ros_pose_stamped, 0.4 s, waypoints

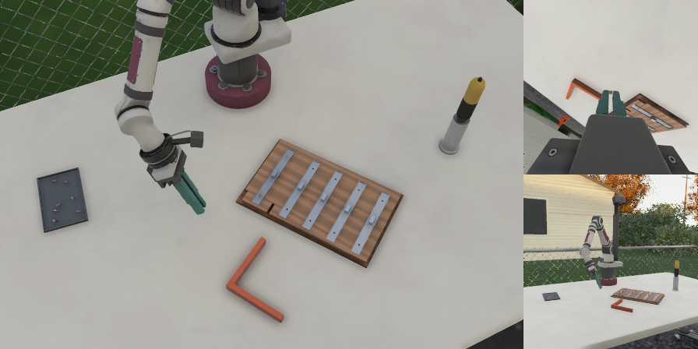R 355 -239 88, 41 28 -87, -83 50 -23, 7. Camera 942 -367 1071, -51 23 -83, 42 91 0
pose: {position: {x: 0.3548, y: -0.2389, z: 0.0881}, orientation: {x: -0.500, y: 0.828, z: 0.014, w: 0.254}}
gripper: {position: 0.0067}

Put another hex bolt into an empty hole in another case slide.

pose: {position: {x: 0.3827, y: -0.1577, z: 0.0812}, orientation: {x: -0.714, y: 0.684, z: 0.029, w: 0.147}}
gripper: {position: 0.0072}
